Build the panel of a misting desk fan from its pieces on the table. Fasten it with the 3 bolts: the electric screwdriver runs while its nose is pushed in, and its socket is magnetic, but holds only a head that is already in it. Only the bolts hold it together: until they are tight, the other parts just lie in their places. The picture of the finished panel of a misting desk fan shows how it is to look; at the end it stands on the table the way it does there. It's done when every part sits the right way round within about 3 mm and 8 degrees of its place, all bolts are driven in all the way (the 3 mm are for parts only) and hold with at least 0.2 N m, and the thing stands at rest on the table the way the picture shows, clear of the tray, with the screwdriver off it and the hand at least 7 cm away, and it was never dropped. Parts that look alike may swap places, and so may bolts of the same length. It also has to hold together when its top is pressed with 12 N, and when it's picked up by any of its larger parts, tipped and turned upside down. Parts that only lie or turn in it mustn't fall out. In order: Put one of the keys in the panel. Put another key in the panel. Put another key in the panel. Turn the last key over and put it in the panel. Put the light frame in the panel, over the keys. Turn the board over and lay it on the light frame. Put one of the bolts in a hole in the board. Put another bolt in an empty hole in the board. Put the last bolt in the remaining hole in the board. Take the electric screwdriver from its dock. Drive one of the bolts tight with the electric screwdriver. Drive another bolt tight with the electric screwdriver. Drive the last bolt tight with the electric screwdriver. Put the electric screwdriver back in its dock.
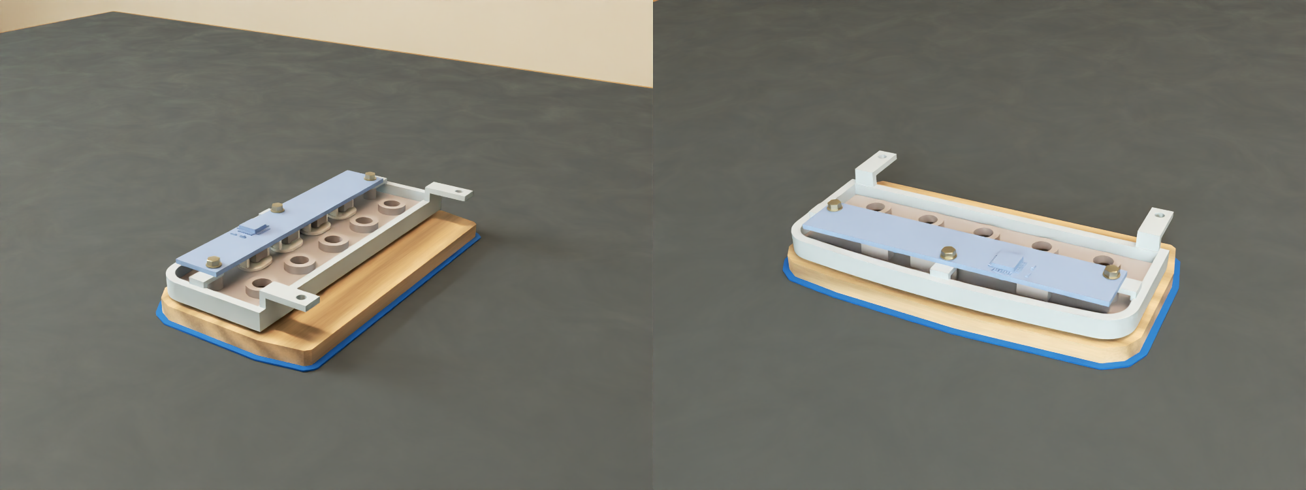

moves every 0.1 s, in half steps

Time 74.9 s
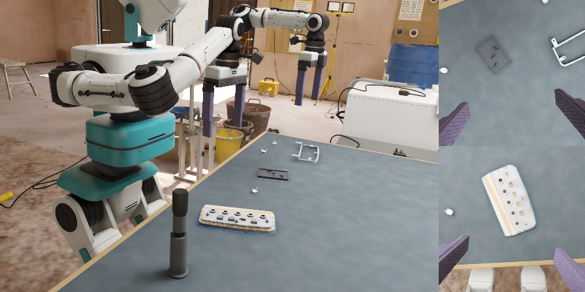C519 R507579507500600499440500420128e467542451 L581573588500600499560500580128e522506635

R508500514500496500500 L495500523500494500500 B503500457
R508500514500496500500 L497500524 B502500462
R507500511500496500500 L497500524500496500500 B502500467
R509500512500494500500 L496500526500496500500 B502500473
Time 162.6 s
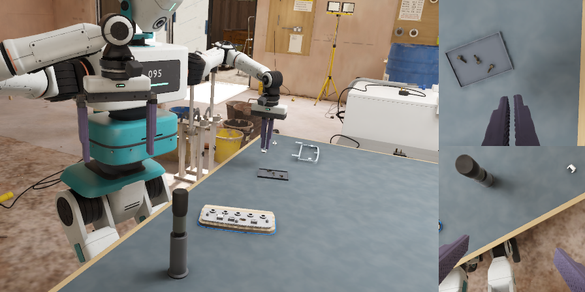C519 R450581454500600500412500453128e383537427 L552624613501600504406500535008e505542665

L514498603497506501500
L516496604498506499500
L514496606500506500500e449494511
L513496604500506500500
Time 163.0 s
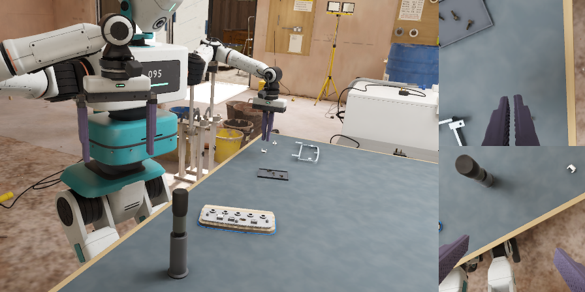C519 R450581454500600500412500453128e383537427 L555623636501600502408500539008e491539669

L511496603499506502500
L509508588500504500500
L508526566500504500500e491510504
L506534539
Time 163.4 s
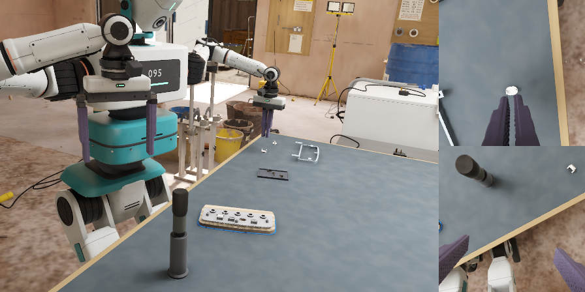C519 R450581454500600500412500453128e383537427 L557627653500600500409500542008e486540670

L503534514
L502522501
L500508500
hold
hold
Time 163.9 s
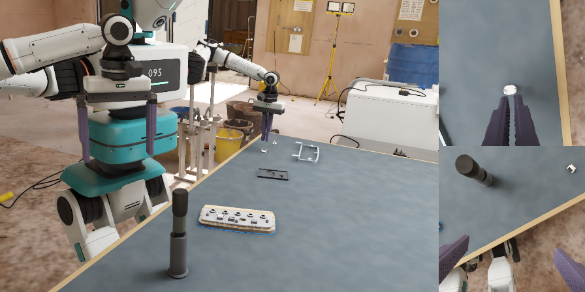C519 R450581454500600500412500453128e383536427 L557631654500600501409500542008e487541670

hold
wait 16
L500502500498500499500
L495512497492500502500
L490524494487500506500
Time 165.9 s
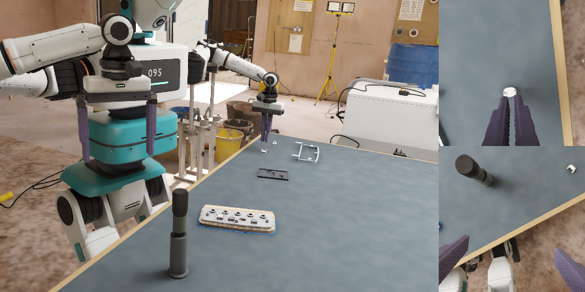C519 R450581454500600500412500453128e383536427 L556632654499600497409501542008e487541670

L489536491484498507500
L487540490484498507500
L492534495490500505500
L497526498e506514499
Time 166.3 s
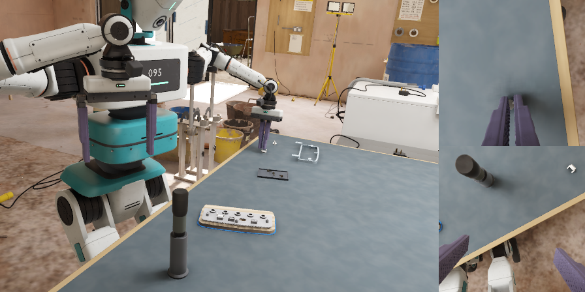C519 R450581454500600500412500453128e383536427 L554640652495599488409501541008e489544670

Re499498502 L500514500
L500502500e497504501
hold
L500502500500500500492
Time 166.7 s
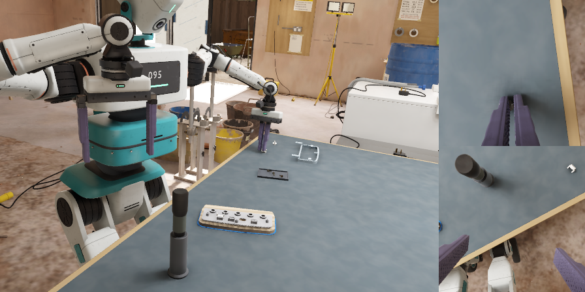C519 R450581454500600500412500453128e383537428 L554641652495599488409501541008e489546670

hold
L500500500
hold
hold
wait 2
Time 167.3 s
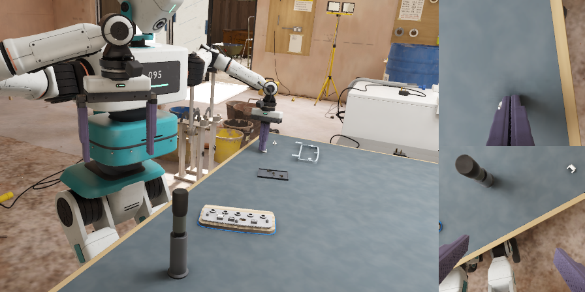C519 R450581454500600500412500453128e383537428 L554641652495599488409501541001e489545670

hold
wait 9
L500494500
L500478500
L500458493500502500500
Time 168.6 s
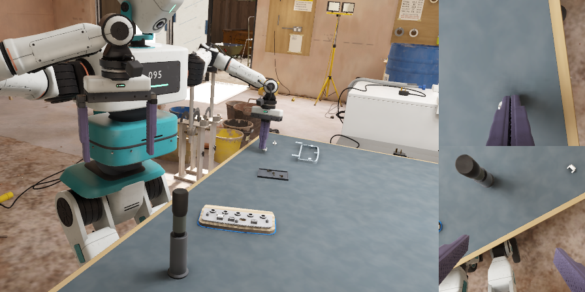C519 R450581454500600499412500453128e383537428 L554638652495599488409501542001e488545670

L498438473501512498500
L497436451500524496500
L497462425500538496500e506498499
L497488406501548494500
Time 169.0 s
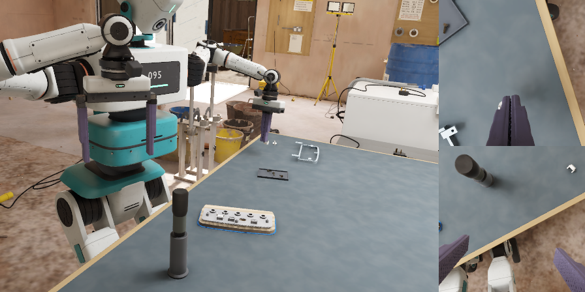C519 R450581454500600499412500453128e383537428 L554628639496599490421503561001e487542670

L496496396501552494500
L494496395503552495500
L493498394503554495500e554512489
L492500396500554496500
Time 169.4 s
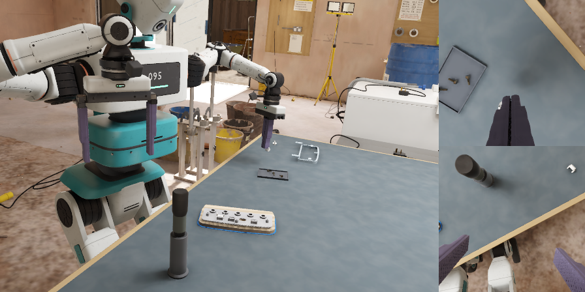C519 R450581454500600500412500453128e383537428 L552627616497600494452504588001e497543668

L493498397500552496500
L493498397502552497500
L491500398502552497500
L489498397502552497500
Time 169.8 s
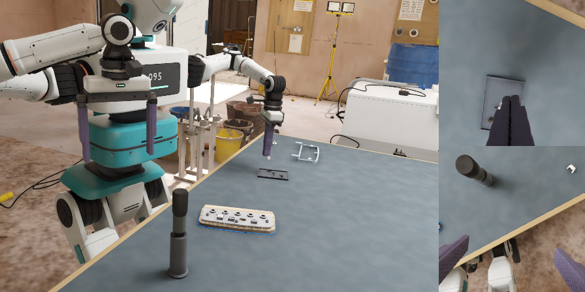C519 R450581454500600499412500453128e383537428 L551627593498600497490503599001e514547661

L486494397504552498500
L482494397503554499500
L477496396503554499500e585520421
L473496399503552499500
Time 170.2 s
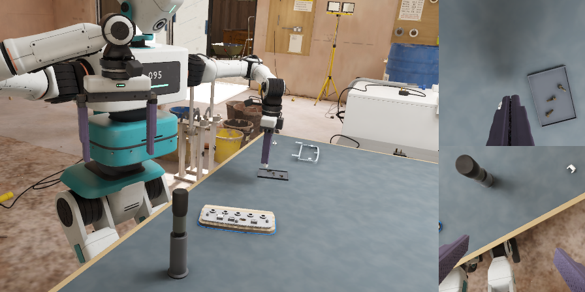C519 R450581454500600499412500453128e383537428 L546625570499600501531500595001e534552646

L472496400503552499500e572516403
Re500504500 L474496401503552499500
L473498403503554499500e556514391
L468502404503554502500
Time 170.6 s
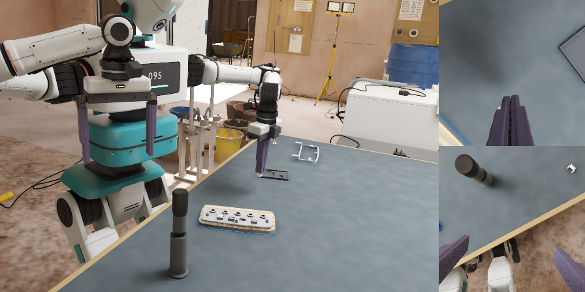C519 R450581454500600500412500453128e383537428 L540625548500600504567497575001e549557623

L466496403503552502500
L459500404503552502500
L459500404503552502500
L459500404503552502500
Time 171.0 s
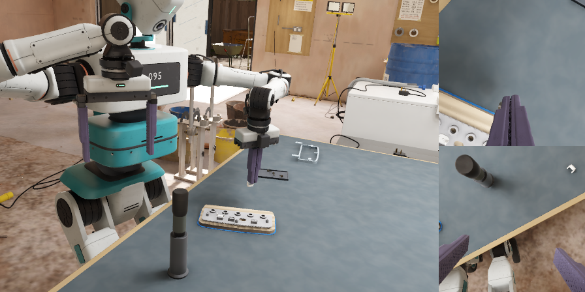C519 R450581454500600499412500453128e383537428 L531625527500600508591497542001e555559596

L460500405503552502500
L460500405502552504500
L461500407504552505500
L463506416504548505500
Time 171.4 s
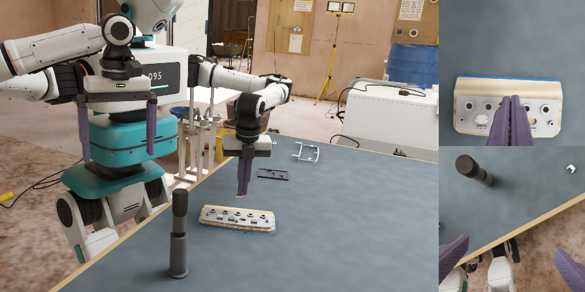C519 R450581454500600499412500453128e383537428 L522625506501599512600499503001e551559570

L472524435502536504500
L483540459499524502500
L494542480
L500534493498502499500
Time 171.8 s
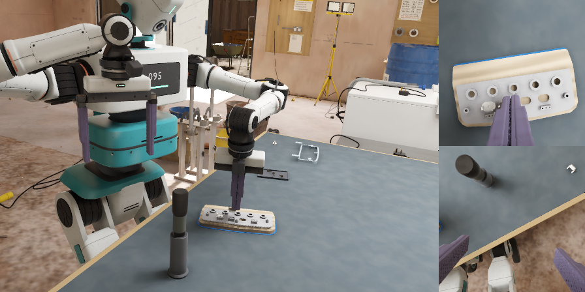C519 R450581454500600499412500453128e383537428 L519633499501599513599500488001e546562559

L499518497
hold
hold
L502500501500500500500
hold
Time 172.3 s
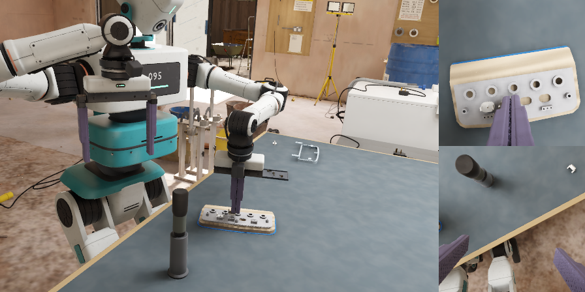C519 R450581454500600500412500453128e383537428 L519634498502599513599500488001e546563559

L500500500
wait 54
L500504500
L498512499499500502500
L498518499498500503500
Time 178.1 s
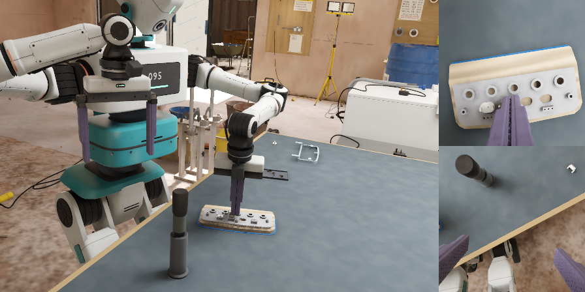C519 R450581454500600500412500453128e383537428 L519636498501599512599501488001e546564559

L498516499
L500510500
L500504500
hold
